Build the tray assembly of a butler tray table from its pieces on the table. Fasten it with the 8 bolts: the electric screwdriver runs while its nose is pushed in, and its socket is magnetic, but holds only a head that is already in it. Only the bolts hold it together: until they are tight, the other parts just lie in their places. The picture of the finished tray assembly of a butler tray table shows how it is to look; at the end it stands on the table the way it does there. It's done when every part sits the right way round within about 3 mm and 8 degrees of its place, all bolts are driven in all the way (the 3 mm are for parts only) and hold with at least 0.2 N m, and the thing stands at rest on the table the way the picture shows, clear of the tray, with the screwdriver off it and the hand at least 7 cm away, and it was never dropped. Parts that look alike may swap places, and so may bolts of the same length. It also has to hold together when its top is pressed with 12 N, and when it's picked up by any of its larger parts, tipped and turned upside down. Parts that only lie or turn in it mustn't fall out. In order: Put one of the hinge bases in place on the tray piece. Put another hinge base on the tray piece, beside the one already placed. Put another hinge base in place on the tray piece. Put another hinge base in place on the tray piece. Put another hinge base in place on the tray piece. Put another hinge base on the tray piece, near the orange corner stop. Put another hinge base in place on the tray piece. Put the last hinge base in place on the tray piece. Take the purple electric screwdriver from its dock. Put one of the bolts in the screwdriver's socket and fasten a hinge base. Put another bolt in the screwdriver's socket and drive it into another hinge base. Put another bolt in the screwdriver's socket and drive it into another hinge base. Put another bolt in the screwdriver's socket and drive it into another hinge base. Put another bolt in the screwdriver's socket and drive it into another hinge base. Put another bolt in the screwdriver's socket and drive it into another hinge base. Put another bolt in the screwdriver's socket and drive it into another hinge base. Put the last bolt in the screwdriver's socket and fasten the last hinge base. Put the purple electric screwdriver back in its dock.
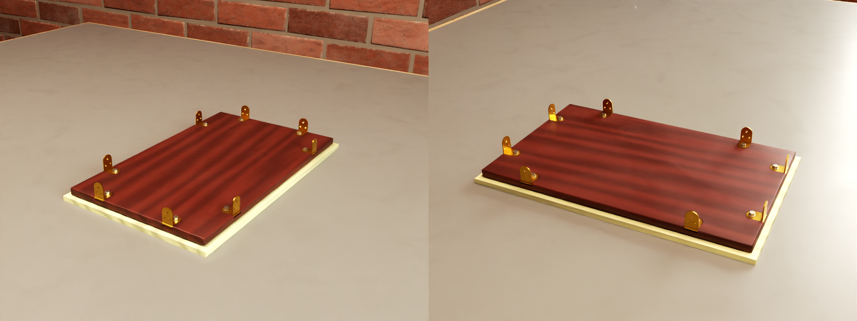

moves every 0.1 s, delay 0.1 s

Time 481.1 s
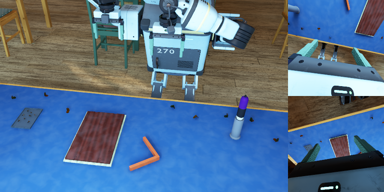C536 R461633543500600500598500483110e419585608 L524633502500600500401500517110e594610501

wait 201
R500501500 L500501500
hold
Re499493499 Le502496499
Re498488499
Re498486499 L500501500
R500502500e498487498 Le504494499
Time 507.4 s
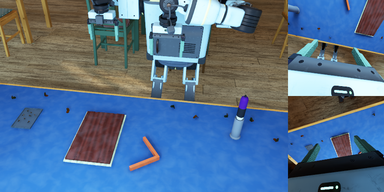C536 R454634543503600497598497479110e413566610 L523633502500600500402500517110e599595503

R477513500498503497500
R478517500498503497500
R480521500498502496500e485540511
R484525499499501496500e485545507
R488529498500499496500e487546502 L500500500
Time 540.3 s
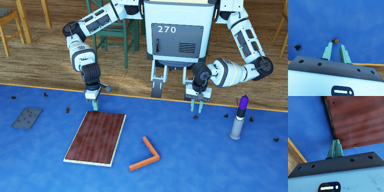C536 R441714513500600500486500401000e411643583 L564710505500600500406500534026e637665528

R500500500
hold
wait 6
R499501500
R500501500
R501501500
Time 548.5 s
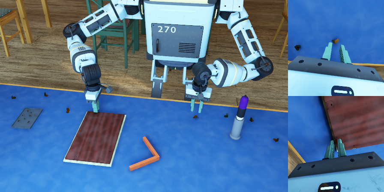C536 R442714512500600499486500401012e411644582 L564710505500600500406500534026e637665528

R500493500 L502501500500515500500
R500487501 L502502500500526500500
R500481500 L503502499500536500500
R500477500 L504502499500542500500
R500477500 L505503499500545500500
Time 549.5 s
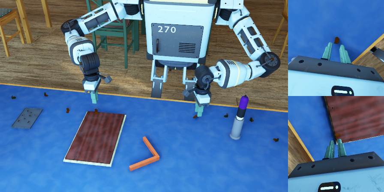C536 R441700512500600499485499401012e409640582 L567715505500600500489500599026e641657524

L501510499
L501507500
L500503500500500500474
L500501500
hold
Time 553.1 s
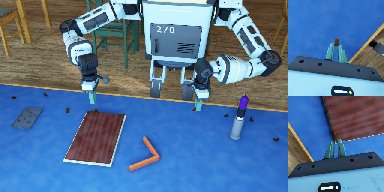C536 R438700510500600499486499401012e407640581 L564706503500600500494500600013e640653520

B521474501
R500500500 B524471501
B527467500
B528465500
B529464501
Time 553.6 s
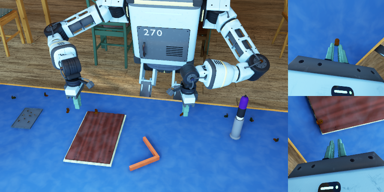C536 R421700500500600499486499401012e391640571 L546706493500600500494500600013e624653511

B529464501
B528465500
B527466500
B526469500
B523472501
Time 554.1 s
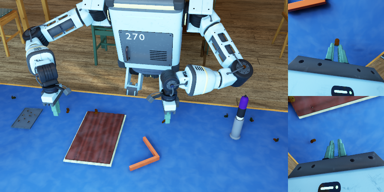C536 R399700488500600499486500401012e369640559 L525706481500600500493500600013e602653499

B520475501
B516479500
B512485500
B508491500
hold
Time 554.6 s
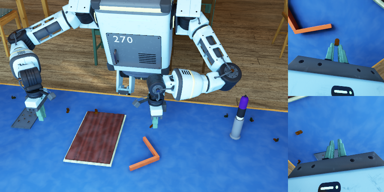C536 R387701481501600500486500401012e355640551 L512706474500600500493500600013e588653491

hold
hold
hold
hold
hold
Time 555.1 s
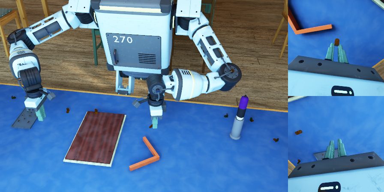C536 R387700481500600499486500401012e354640551 L512706474500600500493500600013e587653491

hold
hold
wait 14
R503499500500499499500 L500498500
R507498501499496497500 L500493500
R516496502498490493504 L499488500500500501500
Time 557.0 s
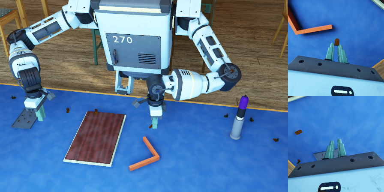C536 R387700480501600500486500401012e354640550 L512706474500600500493500600013e587653491

R527493505496484488500 L496483502501501503500
R537490507494478484500 L491482504501502507500
R543489508491474482497 L484484507502502512500
R545488509489472481500 L477488510502503517500
R546487509487472480500 L473493511503505522500
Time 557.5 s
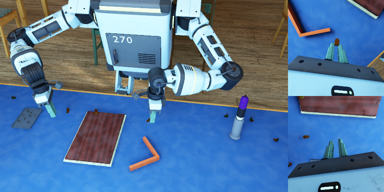C536 R403696483525597494518489402013e353639554 L508698475490599502495498600013e589652491

R547486509484473480500 L471495512503505525500
R547486509482474481500 L471495513502505526500
R548486509480475481500 L470494514502505526500
R547485508479477481500e503509505 L470494512501504526500
R547485507477479482500 L469494512501504527500
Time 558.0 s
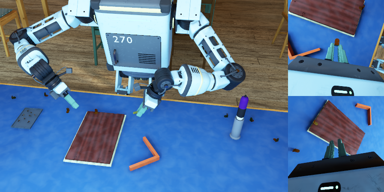C536 R428689488561579488552450430013e353643559 L493694482449585509507494600013e594658498

R546485507475481482500 L470493513501504526500
R546487508475483483500 L472493513500503525500
R543489507476486485500 L474492511500502523500
R538494505481489489500 L480494509500502519500
R531500502488494493500 L486495506500501514500
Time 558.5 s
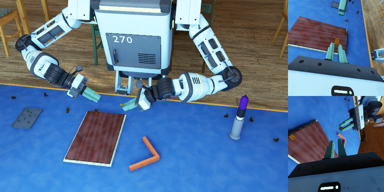C536 R453681492586549485546414480013e358653561 L477691489417553514516498599013e595667508

R523503500494497496500 L492497503500500508500
R515504499
R508503499
hold
R500501500
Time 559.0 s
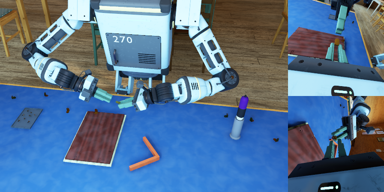C536 R464682492590541485541409493013e363660558 L473689490410541515516500599013e593670512

hold
hold
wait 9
R503501499
R506502498
R510504498
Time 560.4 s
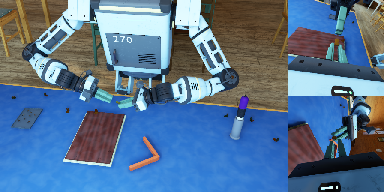C536 R465683492590541485541409493013e364661558 L473689490410542515517500599013e593670511

R512506498
R512506498
R510504498
R508503499
R505502500
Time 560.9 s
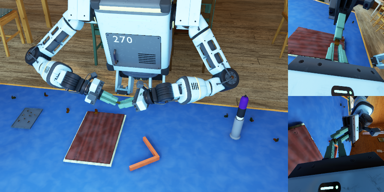C536 R470685491590541485541409493013e367664555 L473689490410542515517500599013e593670511

R502501500
hold
R500500500500500499487
hold
R500500500500500500500
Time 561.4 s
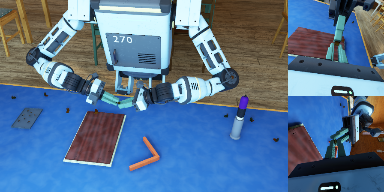C536 R471686491590541485540409493004e368665555 L473689490410542515517500599013e593670512

hold
hold
hold
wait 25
L500500501500501500515
L500500501500501500513
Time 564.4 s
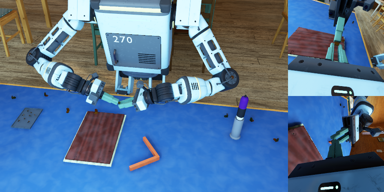C536 R471685491590541485540409493000e368665555 L473689490410541515516500599014e594670512

hold
hold
hold
R498499501 L502499499
R494498501499499501500 L507497498
R489499502495497503500 L516495498501499499500
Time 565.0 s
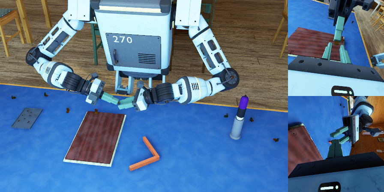C536 R471685491590541485540409493000e368665555 L474689490410541516517500599026e594670512

R484500503489494506500 L524494499502498497505
R482503504481488512500 L532497501505496494500
R482506504473483517500e489484496 L539501504509495490500e532476507
R482509504469479519500 L545505505513492487500
R482510503469476520500 L550507505515489485500
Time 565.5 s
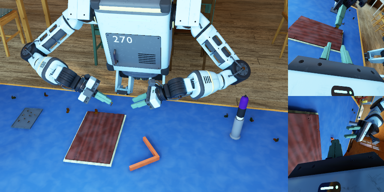C536 R462687493583554487555423532000e363659555 L490688491415550514510489599031e606662514

R482510503470473520500 L552509506515488483500
R482510503471471520500 L552510506514487483500
R482510503472469520500 L552511506514486483500
R482510503474468520500 L553511505513486483500
R481509503476466520500 L554512505512485483500
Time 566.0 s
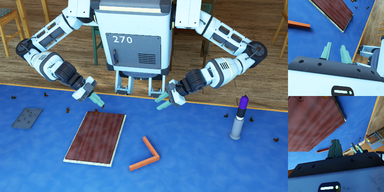C536 R452692494564576490540477589000e360653552 L518693494430571511478464591031e623644522

R480509504478464519500 L554512506512484483500
R480509504481463519500 L553511506511483484500
R481510504483463518500 L552511507509482484500
R482510504485461518500 L552510507508482484500
R482509504487460518500 L552509508508481484500
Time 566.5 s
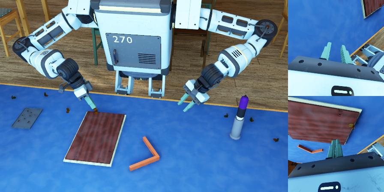C536 R442698496540592494474517595000e359648548 L547699497452587508440461569031e632622532

R481509504490459517500 L553509507506480484500
R481509503492459516500e501491487 L553510505505480484500
R481508503494459516500 L554509505504480485500
R482508503496460515500 L555508506503480485500e500474511
R485509502498467513500 L555508506502479485500
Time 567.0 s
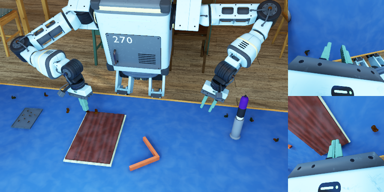C536 R431702498512599499412511545000e360644541 L576704501477597503410477537031e634603538

R489511502500476509500 L552509505501480485500
R494512502501485505500 L544510505501483488500
R497508500 L534509503499486490500
R499505500500499501500 L522510503499491494500
L511509502500496497500
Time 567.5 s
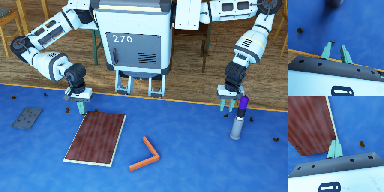C536 R427707499501600500401501515000e361644539 L600709503499600500400499506031e634595541

L503506501
hold
L500500500
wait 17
R500501500
R500503500
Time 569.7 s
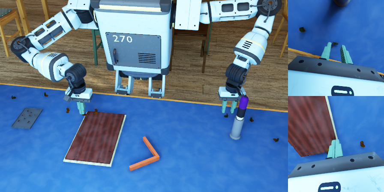C536 R427708499500600500401500515000e362644539 L601711503500600500400500504031e634597541

R500505500
R499505500
R499505500
R499506501
R500506501
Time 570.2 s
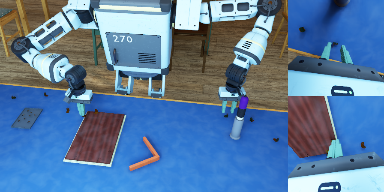C536 R427710499500600500401500515000e362645539 L601711503500600500400500504031e634597541

R499506500
R499506500
R500506500
R500506500
R501506500
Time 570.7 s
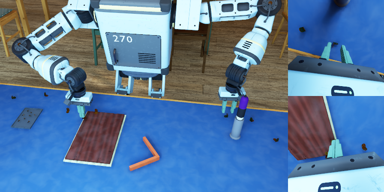C536 R427713499500600500401500515000e362646540 L601711503500600500400500504031e634597541

R501505500
R500500500
hold
hold
hold
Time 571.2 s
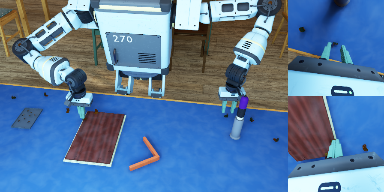C536 R427714499500600500401500515000e362646540 L601711503500600500400500504031e634597541

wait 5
R500501500
hold
R500501499
R500501498
hold
R500501497
hold
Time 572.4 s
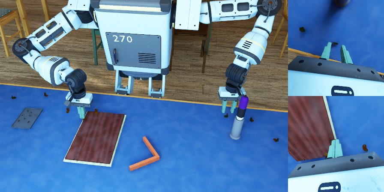C536 R427714499500600500401500515000e362646540 L601711504500600500400500504031e634597541

hold
R500500497
R501500498
R502500499
R504500500
R504501500
R503501500
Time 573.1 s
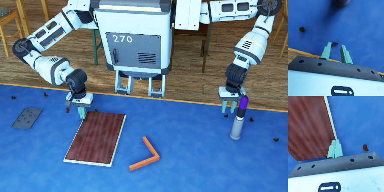C536 R428714499500600500401500515000e363647539 L601711504500600500400500504031e634597541

R502501499
R501501499
hold
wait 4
Re502511508
hold
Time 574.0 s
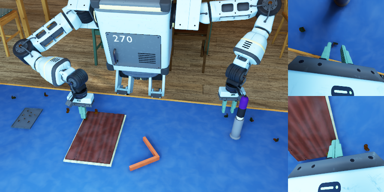C536 R428714499500600500401500515000e363647539 L601711504500600500400500504031e634597541

hold
hold
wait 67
R500501500500500500514
R500501500500500500512
hold
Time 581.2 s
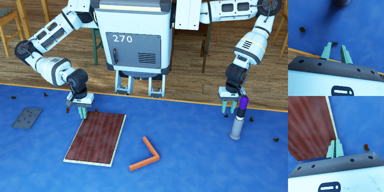C536 R428714499500600500401500515011e364650540 L601711504500600500400500504031e634597541

hold
R500499500 L500501500
R500497500 L500504500
R500493500 L500508500
R500486500 L500512500
R500481499 L500515500
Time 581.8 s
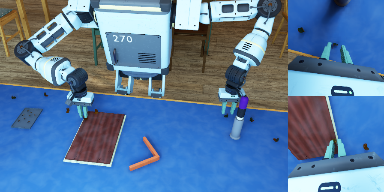C536 R428712499500600500401500515012e364649540 L601713503500600500400500504031e634598540

R500478499 L501514500
R500478500 L500512500
R500481500 L500508500
R500488500 L500505500
R500495500
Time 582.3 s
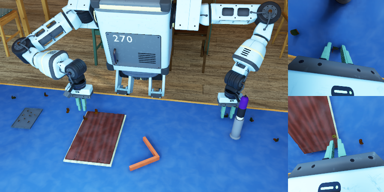C536 R428702499500600500401500515012e362645539 L601719503500600500400500504031e635604539

hold
R500500500 L500500500500500500469
hold
hold
hold
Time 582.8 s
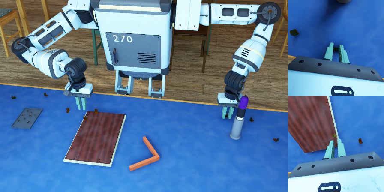C536 R428701499500600500401500515012e362645539 L601719503500600500400500504018e635604539

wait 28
L500497500
L500493500
L497487500500499500500
L493482498500498501500
L485480494501495504500
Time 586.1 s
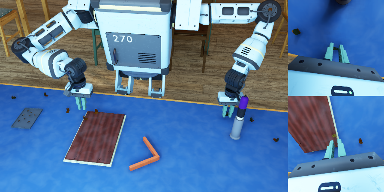C536 R428701499500600500401500515012e362645539 L601717503500600500400500504018e634602539

L473482489502490506500
L462486485503486508500
L454491482504483510500
R502499498499501499500 L451493481504482511500
R506497496499505497500 L449493481505481511500
